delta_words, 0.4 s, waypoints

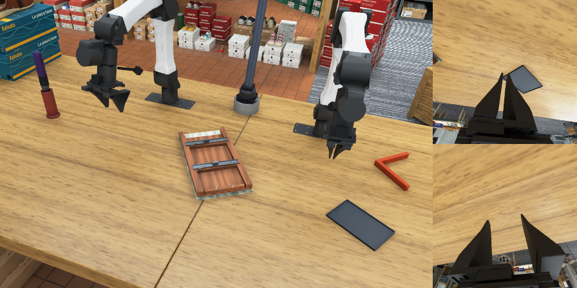R -313 611 1035, -13 96 -24, 88 0 -47, 58. L 344 610 802, -6 97 -22, 97 0 -26, 8. Camera 725, 2 59 81, 100 -3 0

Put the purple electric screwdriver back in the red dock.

R right 19 down 1 tipaway 4 ccw 4 tipright 2 L right 0
